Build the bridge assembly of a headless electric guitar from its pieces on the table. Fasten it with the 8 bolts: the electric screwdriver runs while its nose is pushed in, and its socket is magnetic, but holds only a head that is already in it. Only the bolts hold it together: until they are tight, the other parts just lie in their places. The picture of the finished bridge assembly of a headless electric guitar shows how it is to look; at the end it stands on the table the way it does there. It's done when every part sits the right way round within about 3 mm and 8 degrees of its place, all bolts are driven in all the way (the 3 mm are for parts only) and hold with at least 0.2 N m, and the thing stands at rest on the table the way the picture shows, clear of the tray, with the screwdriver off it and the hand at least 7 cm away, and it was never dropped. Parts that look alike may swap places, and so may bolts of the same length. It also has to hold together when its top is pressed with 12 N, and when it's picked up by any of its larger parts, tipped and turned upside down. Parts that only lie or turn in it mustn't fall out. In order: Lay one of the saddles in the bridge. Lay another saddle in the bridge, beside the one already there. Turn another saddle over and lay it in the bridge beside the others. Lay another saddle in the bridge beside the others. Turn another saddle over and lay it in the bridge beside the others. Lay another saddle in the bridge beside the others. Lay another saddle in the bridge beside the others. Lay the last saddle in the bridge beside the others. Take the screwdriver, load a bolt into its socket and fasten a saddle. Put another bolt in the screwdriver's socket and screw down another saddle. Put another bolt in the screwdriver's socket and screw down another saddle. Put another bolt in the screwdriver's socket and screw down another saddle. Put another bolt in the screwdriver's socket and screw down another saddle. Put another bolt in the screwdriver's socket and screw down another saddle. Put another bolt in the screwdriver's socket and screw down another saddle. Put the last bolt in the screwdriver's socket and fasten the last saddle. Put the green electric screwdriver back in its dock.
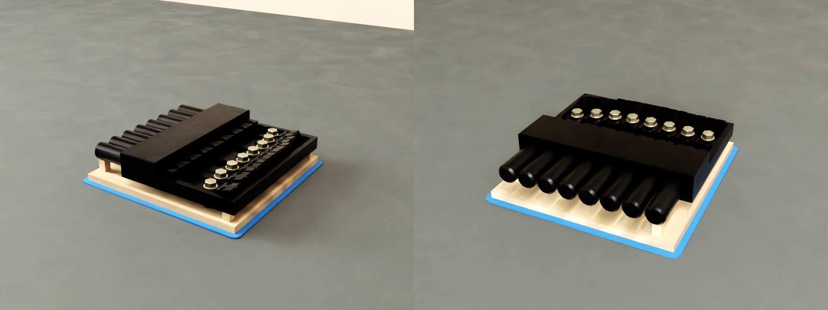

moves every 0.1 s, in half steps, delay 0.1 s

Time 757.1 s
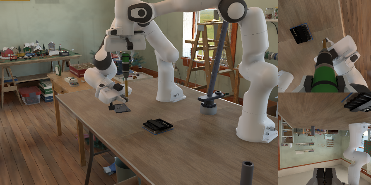C517 R481618580576537446558500581003e491525689 L481564580500600499404500473035e600507565

R500494500500488500500
R500494500500488500500
R500494498500490500500
R500494498500492500500
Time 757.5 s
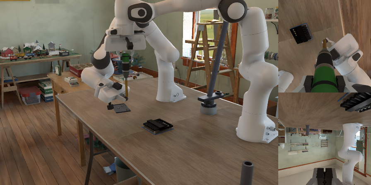C517 R481616580580537454550500587003e490527688 L481564580500600499404500473035e600507565

hold
hold
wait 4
R498498500500502500500
R494500500500506500500
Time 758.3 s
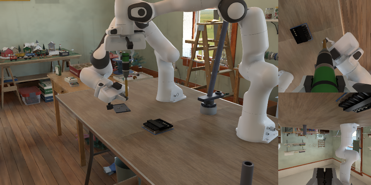C517 R481616580582537456547500588003e489528687 L481564580500600499404500473035e600507565

R494500500500510498500
R498500498500510498500
R502500498500506500500
R502500500500500502500
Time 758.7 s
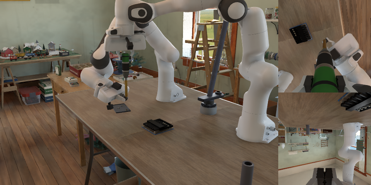C517 R481616579580536452552499585003e490527688 L481564579499600499404499473035e601507565

R502500502500496500500
R502500504500492500500
R500502504
R496500502500500500500
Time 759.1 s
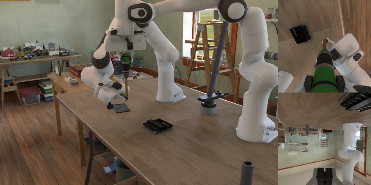C517 R481616580580537453550500586003e490527688 L481564580500600499404500473035e600507565

R496500500500504500500
R498498500 L500496500
R500498498
hold
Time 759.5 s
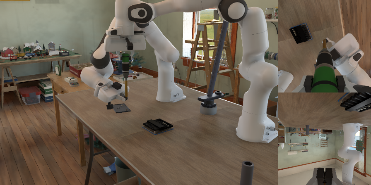C517 R481615580580537453551500586003e490527688 L481564580499600499404499473035e601507565

hold
hold
hold
Re488506512
L502498500500500498500
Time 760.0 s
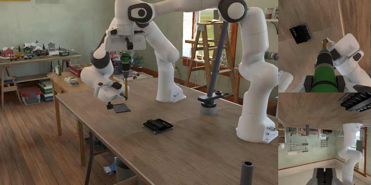C517 R481615579580537453551500586003e490527688 L481564580500600499404499473035e600507565

hold
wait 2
L500498500
hold
hold
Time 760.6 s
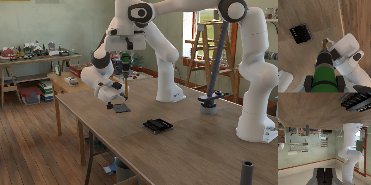C517 R481615579580537453551500586003e488528690 L481564580500600499404499473035e600507565

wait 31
R500500500500500500514
R500500500500500500509
hold
hold
hold
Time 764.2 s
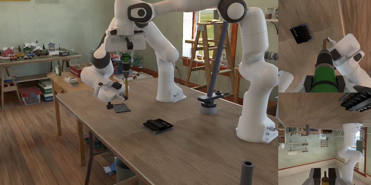C517 R481615579580537453551500586012e488528690 L481564580500600499404500473035e600507565

hold
R498502502
R490502506
R481506515500500502500
R475510531502500506500 L504494504
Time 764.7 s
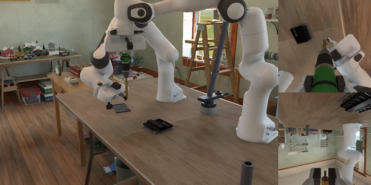C517 R479616580580537453551500586012e488528690 L481564580500600499404500473035e600507565

R474518549503498514503 L512496506
R475526569507496522500 L524502511
R479532585509496530495 L535518517
R480540597513496537500 L549532528
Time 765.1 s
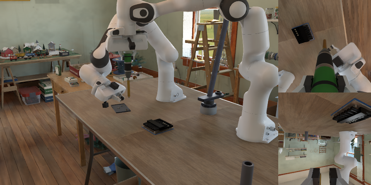C517 R474620592575548455549503587015e490525693 L485565581500600499404500473035e602506566

R486542602514492541500 L561548536
R488544604514492541500 L568560539
R486542604514492541500 L575566537500500500500
R484542601516490541500 L577566535
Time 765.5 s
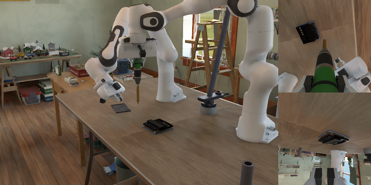C517 R471629614560571463544509589008e499515698 L497576589500600499404500473035e612502568

R482540599516490541500 L577564533
R482540599516490539500 L579564533500500500500
R484540599518490539500 L577562533
R484542599518488539500 L573562529
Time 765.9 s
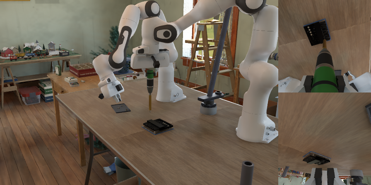C517 R467638635540588475535510593008e508508701 L514591596499600499404499472035e623499570

R484542599518488539500 L563558523
R484542601520488539500 L549550516
R486542600520490539500 L533538513
R484542591519490535500 L518524507
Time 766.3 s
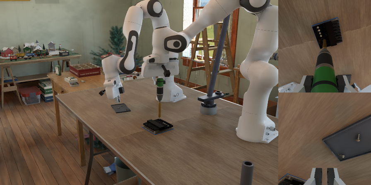C517 R463646656516598490524506597008e512506703 L526603600499600499404499472035e629498571

R485542577515492529500 L508512502
R488540554511494520500 L502504500
R493536532508496512500
R495528514
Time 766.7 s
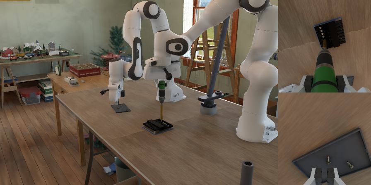C517 R460655670498600499519501598008e509508702 L528605601499600499404499472035e629498572

R500518506
R500508502502500502500
hold
hold
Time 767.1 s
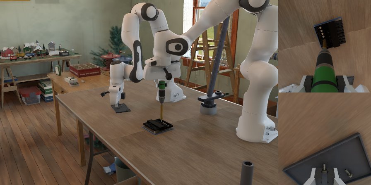C517 R460658672497600501518500598008e506510699 L528605601500600499404499472035e629498572

hold
hold
hold
hold
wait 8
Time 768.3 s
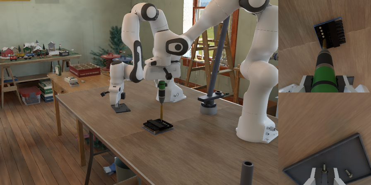C517 R460658672497600501518499598008e506510698 L528605601499600499404499472035e629498572

hold
hold
hold
hold
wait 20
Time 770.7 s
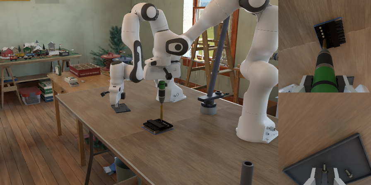C517 R460658672497600501518499598008e506510698 L528605601499600499404499472035e629498572

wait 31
R498502500 L502500500
R496504500 L502504500
R496510500 L502506500
R498514500 L502506500500500502500
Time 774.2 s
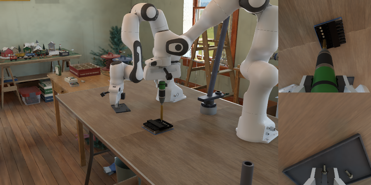C517 R460658672497600501518499598008e506511698 L528606601499600499404499472035e628498572

R500514500 L502506500
R500510500 L500504500
R500506500 L500504500
R500504500 L500506500
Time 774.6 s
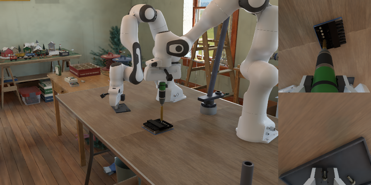C517 R460661672497600501518499598008e503512697 L528607601499600499404499472035e628498572

R500502500
R500500500498500500492
hold
R500500500
